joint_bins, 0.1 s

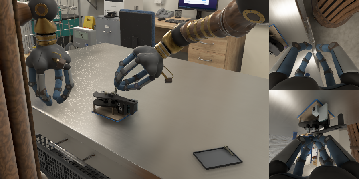R joints 67 53 -108 83 107 -66 -143, 563 -178 113, -16 75 -64, -82 26 51, 7, tips 0 -9 179, 11 2 179, 1 19 178, -16 -1 178. L joints 52 34 -113 118 31 -101 71, 403 15 111, 0 0 -100, -100 3 0, 29, tips 0 24 179, 24 0 179, 0 -24 179, -23 1 179. Torso joints 513. Base. Camera -404 -375 488, 92 14 -37, 15 -99 1

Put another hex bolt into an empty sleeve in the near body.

128 128 128 128 128 128 128 0 128 128 128 128 128 128 128 128 128 128 128 128 128 128 128 128 128 128 128 37 128 128 128 128 128 128 128 128 128 128 128 128 128 128 128 128
